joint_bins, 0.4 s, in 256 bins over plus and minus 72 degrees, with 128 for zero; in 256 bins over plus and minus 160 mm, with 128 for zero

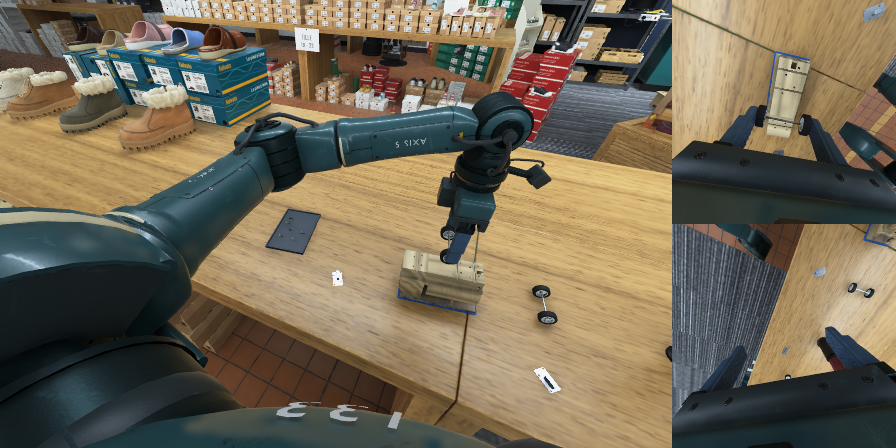R joints 110 62 -86 109 -73 107 -84, 399 -284 285, -1 0 -100, 71 71 -1, 110. L joints 82 22 -75 85 -99 101 -10, 502 81 148, -1 0 -100, -95 -32 1, 71. Torso joints 328. Base. Head 35 42. Camera 98 48 502, 61 43 -67, 57 -82 0

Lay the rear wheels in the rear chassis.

128 128 128 128 128 128 128 255 128 112 125 111 125 124 127 155 128 128 128 128 128 128
